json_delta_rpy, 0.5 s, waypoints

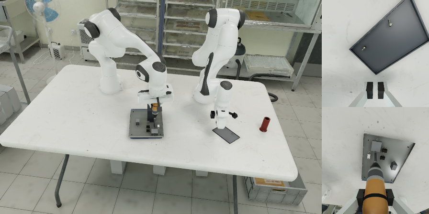R 491 47 210, -16 -7 -98, 33 -94 1, 35. L 413 432 66, 0 0 -100, 100 8 0, 8. Camera 1648 196 1075, -80 -8 -60, -13 99 4

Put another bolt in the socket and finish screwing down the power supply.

{"right": {"position": {"x": 0.1, "y": 0.1, "z": 1.1}, "grip": 0.00}, "left": {"position": {"x": -32.5, "y": 35.4, "z": -9.2}, "rotation": {"roll": -0.2, "pitch": -0.1, "yaw": -40.0}, "grip": 0.11}}
